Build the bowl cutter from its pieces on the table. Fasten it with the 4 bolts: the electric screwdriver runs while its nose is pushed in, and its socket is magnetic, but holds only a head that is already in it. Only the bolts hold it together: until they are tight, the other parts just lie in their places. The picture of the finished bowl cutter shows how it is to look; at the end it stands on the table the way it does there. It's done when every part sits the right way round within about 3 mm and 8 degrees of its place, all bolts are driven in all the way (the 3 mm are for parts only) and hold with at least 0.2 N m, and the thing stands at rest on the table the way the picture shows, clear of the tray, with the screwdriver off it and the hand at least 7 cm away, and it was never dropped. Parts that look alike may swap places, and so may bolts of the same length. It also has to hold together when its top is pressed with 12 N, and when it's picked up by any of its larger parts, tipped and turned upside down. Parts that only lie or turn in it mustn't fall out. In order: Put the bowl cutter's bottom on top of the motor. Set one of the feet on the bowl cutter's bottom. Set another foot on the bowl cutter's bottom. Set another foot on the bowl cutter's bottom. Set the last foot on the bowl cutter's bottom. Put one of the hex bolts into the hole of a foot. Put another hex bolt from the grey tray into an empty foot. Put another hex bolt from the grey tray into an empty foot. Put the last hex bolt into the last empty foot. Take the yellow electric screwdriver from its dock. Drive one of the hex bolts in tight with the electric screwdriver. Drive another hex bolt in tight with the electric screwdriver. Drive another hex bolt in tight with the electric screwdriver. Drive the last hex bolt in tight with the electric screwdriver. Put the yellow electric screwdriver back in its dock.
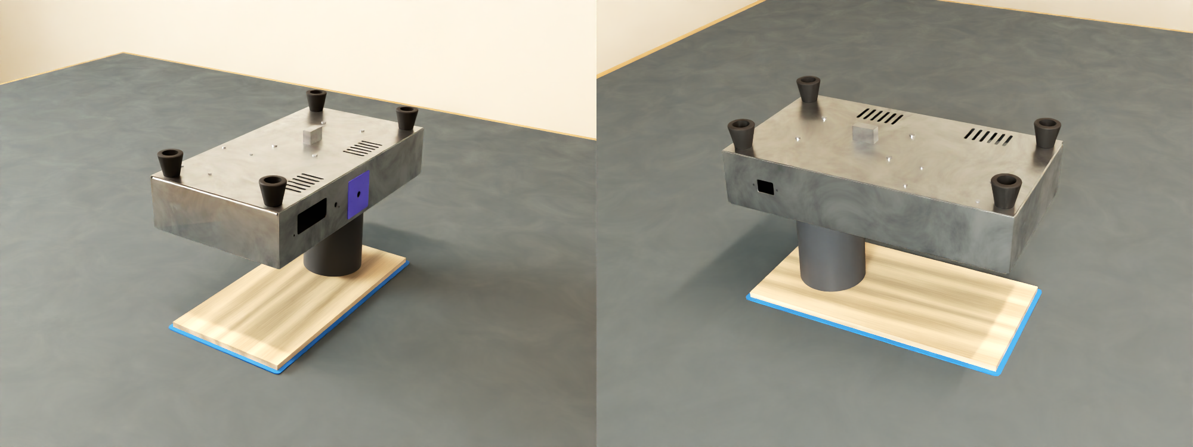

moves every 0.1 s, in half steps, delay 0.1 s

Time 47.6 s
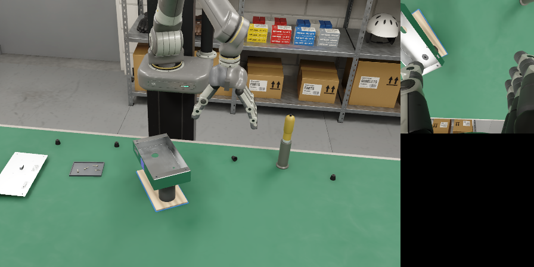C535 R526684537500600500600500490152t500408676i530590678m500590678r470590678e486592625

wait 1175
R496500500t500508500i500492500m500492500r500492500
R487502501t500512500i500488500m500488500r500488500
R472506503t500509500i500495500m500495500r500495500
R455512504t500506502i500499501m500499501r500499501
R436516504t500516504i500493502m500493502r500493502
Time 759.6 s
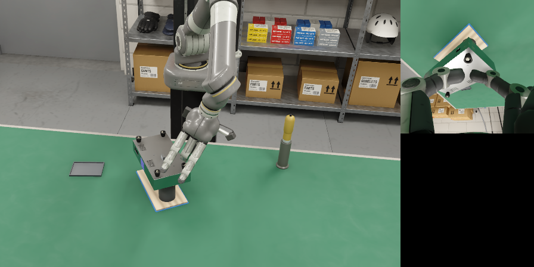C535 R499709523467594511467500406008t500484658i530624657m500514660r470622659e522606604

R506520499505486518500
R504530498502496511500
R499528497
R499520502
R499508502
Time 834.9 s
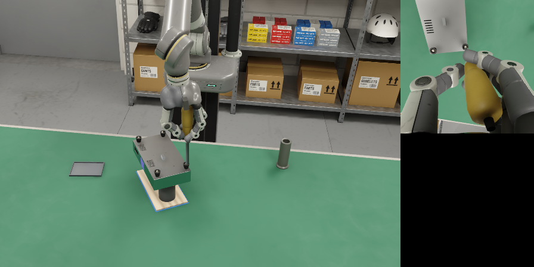C535 R495687518511599507595488529021t500485676i530501672m500529679r470501673e491598610

R505472492498500503500
R506498490498500503500
R504516493
R501516498
R500506500
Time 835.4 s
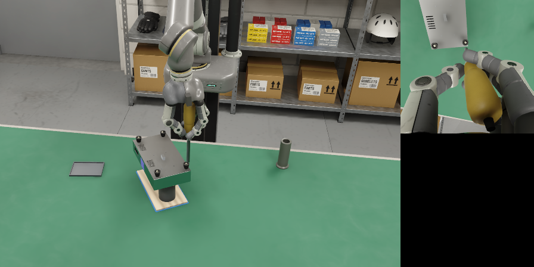C535 R497684516508599506595490530021t500485676i530501672m500529679r470501673e492598610

hold
R500500500
hold
hold
hold
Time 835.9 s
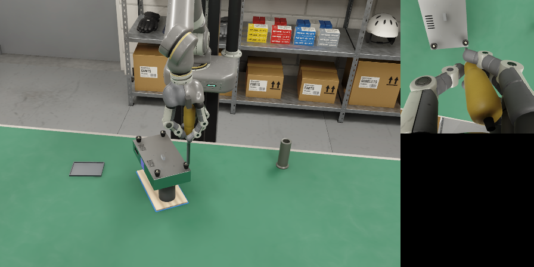C535 R497686515509599506595490530021t500485676i530501672m500529679r470501673e492598610

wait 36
R501498503
R498498506
R496500510
R495502516499500502500
R495504516
R496504514
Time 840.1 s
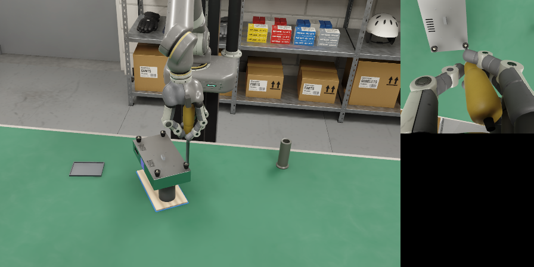C535 R496686518508600505595491530021t500485676i530501672m500529679r470501673e492597612

R497504508e507496504
R498502503
R502500501
hold
hold
hold
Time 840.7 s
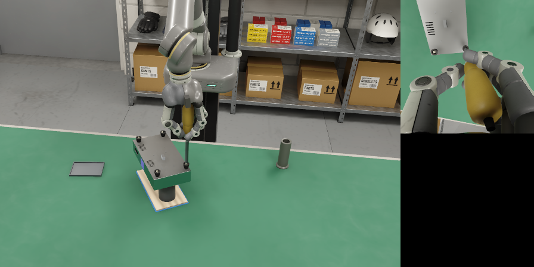C535 R495688519508600505595491530021t500485676i530501672m500529679r470501673e493595613

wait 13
R500500500
R500502500
R500506500
R499506502t500519492
R499504502m500465486
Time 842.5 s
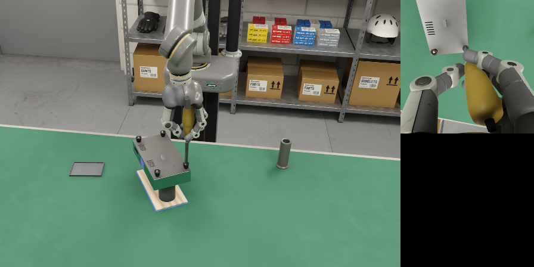C535 R495689519508600505595491530021t500485676i530501672m500529679r470501673e493596613

R500504500
R500506500
hold
hold
hold
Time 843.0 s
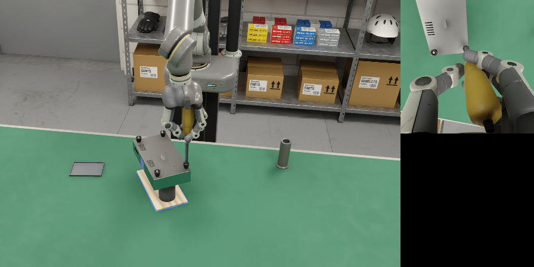C535 R495689520508600505595491530021t500485676i530501672m500529679r470501673e493596613

hold
hold
hold
hold
hold
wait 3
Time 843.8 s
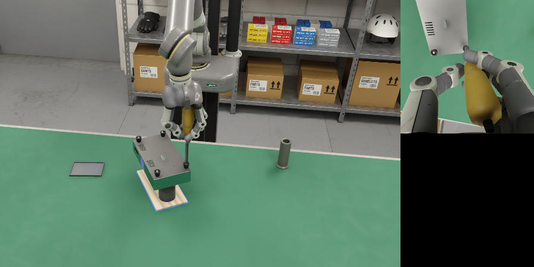C535 R495689520508600505595491530021t500485676i530501672m500529679r470501673e493596613

hold
hold
hold
hold
hold
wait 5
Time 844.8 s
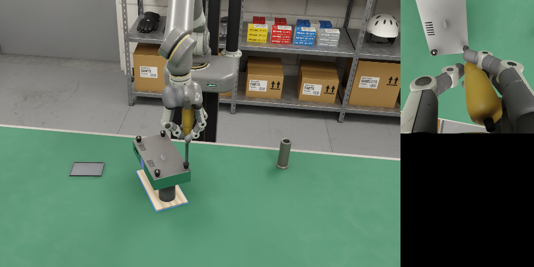C535 R495689520508600505595491530021t500485676i530501672m500529679r470501673e493596613

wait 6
R500504500
R500506500
R500508500
R499508502
R499508502
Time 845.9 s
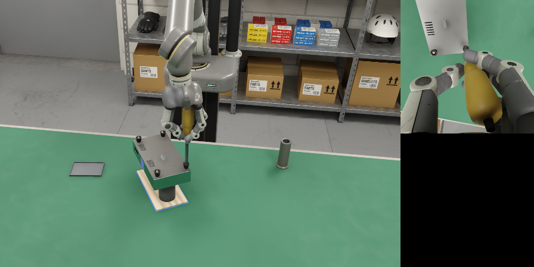C535 R495689519508600505595491530021t500485676i530501672m500529679r470501673e493596613

R500508500
hold
hold
R500504500
R499500502
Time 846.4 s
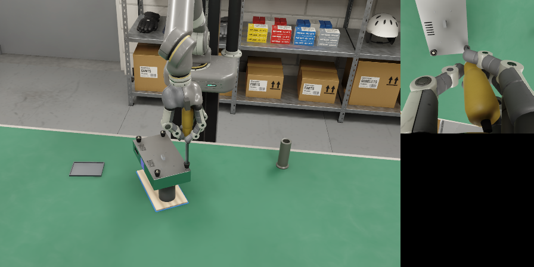C535 R495690519508600505595491530021t500485676i530501672m500529679r470501673e492596612

R499498502
R500498500t500520491
R500498500
hold
hold
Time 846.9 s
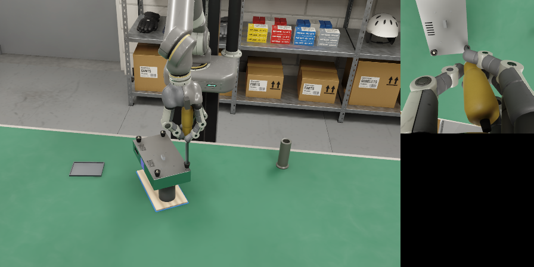C535 R495689520508600505595491530021t500484676i530501672m500529679r470501673e492596613

R500500500
R500502500
R500500500
R500498500
R500496500
R500494500
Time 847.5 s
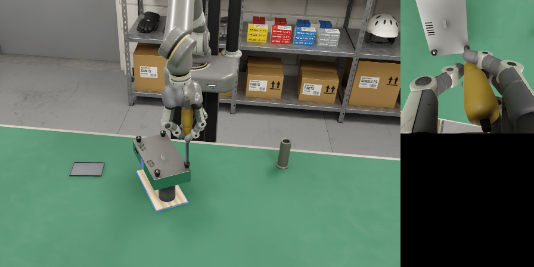C535 R495689520508600506595491530021t500484676i530501672m500529679r470501673e492596613

R500494500
hold
hold
R499498497
R499498494
R499498494
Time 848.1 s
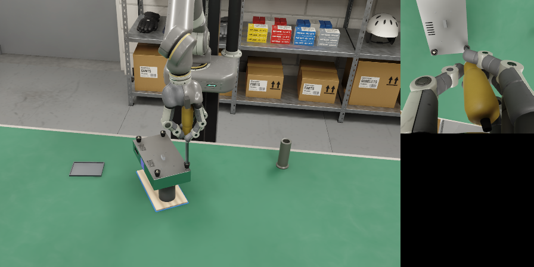C535 R495688519508600505595491530021t500484676i530501672m500529679r470501673e492596613

R499498494
R499498494
R500498496
hold
hold
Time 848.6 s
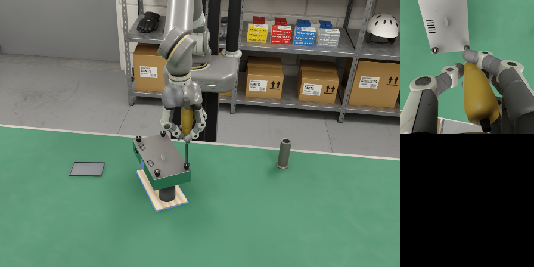C535 R495688518508600505595491530021t500484676i530501672m500529679r470501673e492597611

R500498500
hold
hold
hold
hold
hold
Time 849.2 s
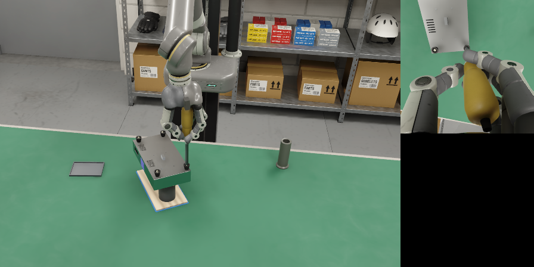C535 R495688518508600505595491530021t500484676i530501672m500529679r470501673e492597611

hold
hold
hold
Rm500466487
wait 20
R498498499
R497498498
R497498498
hold
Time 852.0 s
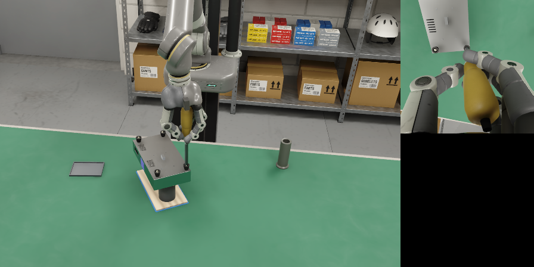C535 R495688517508600505595491530021t500484676i530501672m500529679r470501673e492597611

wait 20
Rt500521491
hold
hold
hold
hold
hold
hold
hold
hold
R497498501
hold
hold
hold
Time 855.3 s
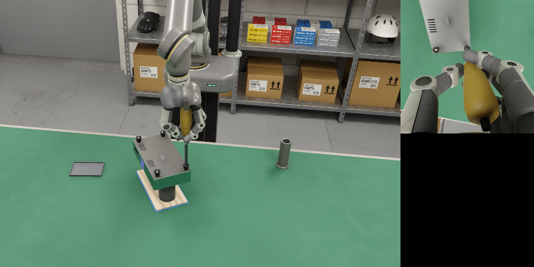C535 R494688517508600505595491530021t500485676i530501672m500529679r470501673e492597611

hold
hold
hold
hold
hold
hold
hold
hold
hold
Rm500467487
hold
hold
hold
hold
hold
hold
hold
hold
Rt500521490
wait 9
R500502500
R500506500
R500510500
R499510502
R499512502
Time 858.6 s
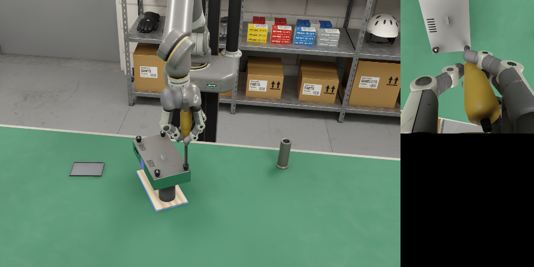C535 R494689517508600505595491530021t500485676i530501672m500529679r470501673e492597611

hold
hold
R499510502t500520491
hold
hold
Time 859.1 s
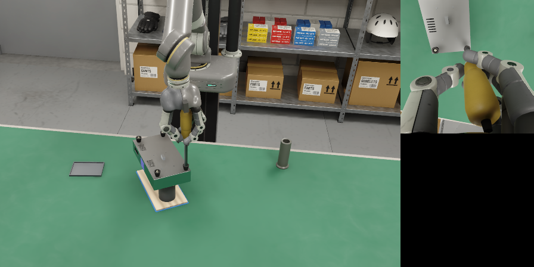C535 R494690517508600505595491530021t500485676i530501672m500529679r470501673e492597610

hold
R501510503
hold
hold
hold
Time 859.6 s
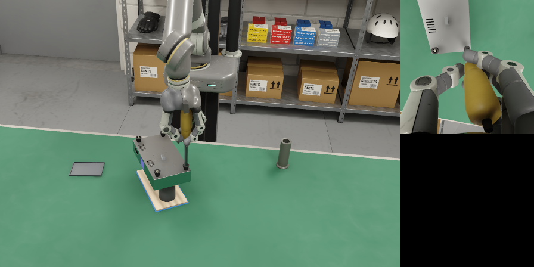C535 R494691517508600505595491530021t500485676i530501672m500529679r470501673e492597610

R500510500502500501500
hold
hold
R499510502
hold
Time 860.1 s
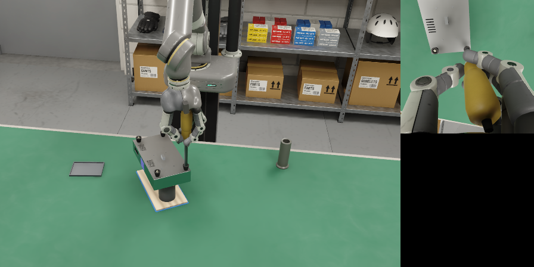C535 R495691517508600506595491530021t500485676i530501672m500529679r470501673e492598610

hold
R499510502
hold
R500510500
R500510500
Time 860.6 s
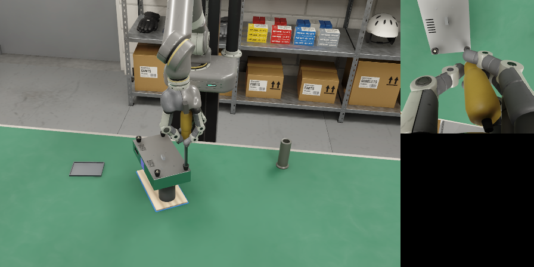C535 R494691517508600506595491530021t500485676i530501672m500529679r470501673e492598610

hold
R499510502
hold
hold
hold
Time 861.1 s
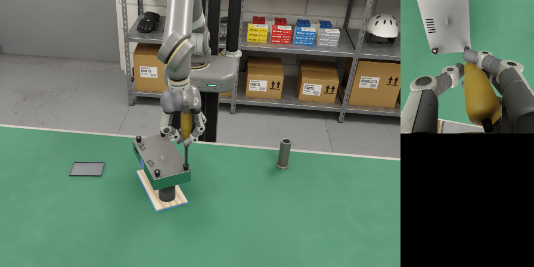C535 R495691517508600506595491530021t500485676i530501672m500529679r470501673e492598610

Re476504501
hold
R497510501
hold
hold
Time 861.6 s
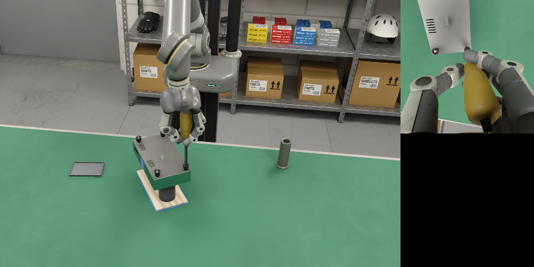C535 R494691517508600505595491530021t500485676i530501672m500529679r470501673e489598610

R497512501
hold
hold
hold
hold
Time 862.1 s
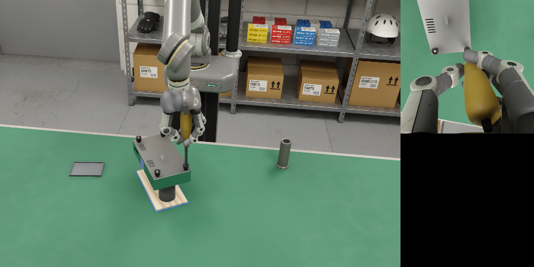C535 R494692517508600506595491530021t500485676i530501672m500529679r470501673e489598610

hold
R499512502
hold
hold
R500510500
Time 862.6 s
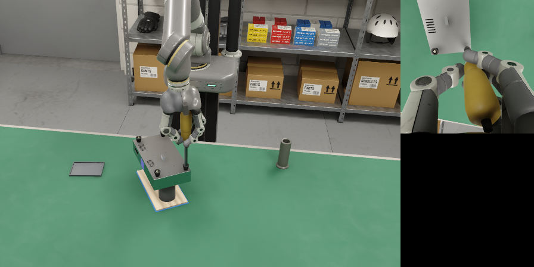C535 R494692517508600506595491530021t500485676i530501672m500529679r470501673e489598610

hold
hold
hold
R499512502
Rt500521490m500466487
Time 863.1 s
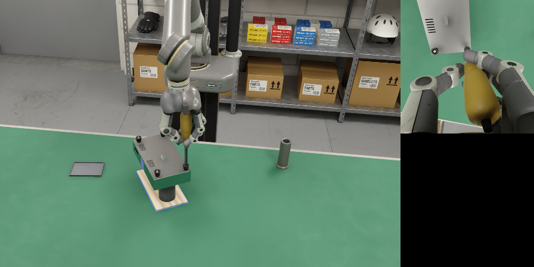C535 R494692517508600506595491530021t500485676i530501672m500529679r470501673e489598610

Rt500520491m500465487
Ri500502501
Rt500518492i500505503m500464486
hold
R499510502
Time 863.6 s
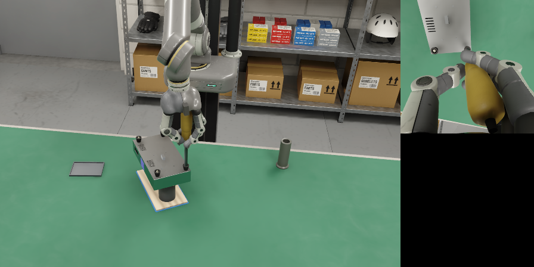C535 R495692517508600505595491531019t500487675i530498671m500530679r470501673e489598610

hold
hold
hold
R501510503
R501512503i500505503
hold
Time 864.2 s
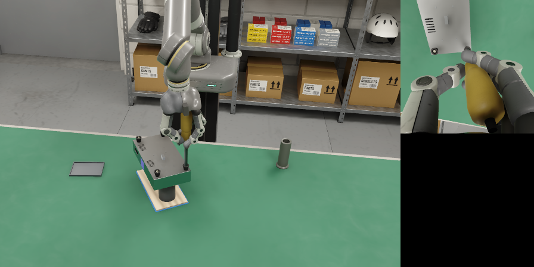C535 R494693517508600505595491530019t500487675i530499671m500530679r470501673e489598610

R499510502
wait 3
Ri500505503
hold
R499512502m500464485
hold
Ri500506503
hold
hold
Re481504497
hold
R499508502
R501504503
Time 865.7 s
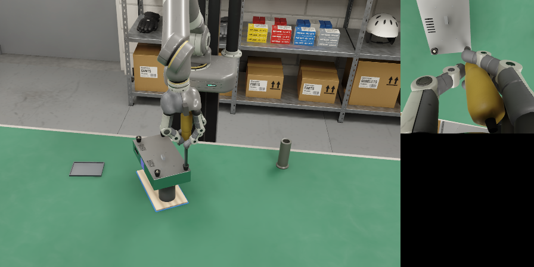C535 R494693517508600505595491530019t500487675i530499672m500530679r470501673e486599610

R501502503
R499500502i500507504
hold
hold
R499508502
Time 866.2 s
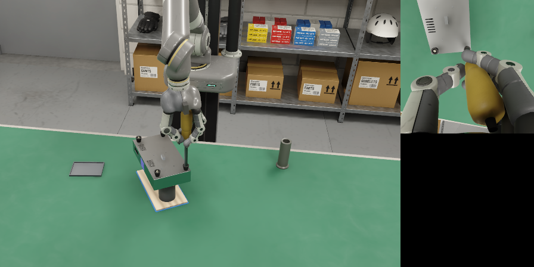C535 R495692517508600505595491530019t500487675i530499672m500530679r470501673e486598610

R499512502
R499514502
R499514502
R499514502i500508504
hold
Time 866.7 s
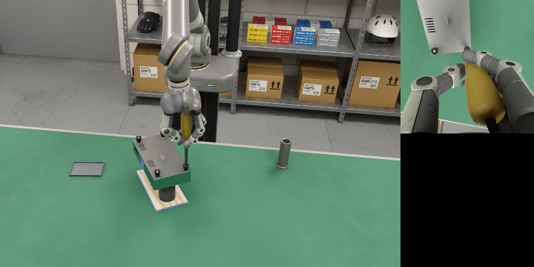C535 R495693517508600505595491530019t500487675i530499672m500530679r470501673e486598610

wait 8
Ri500508504
hold
R499510502
R499508502
R499504502
R499498502
R499494502m500465486
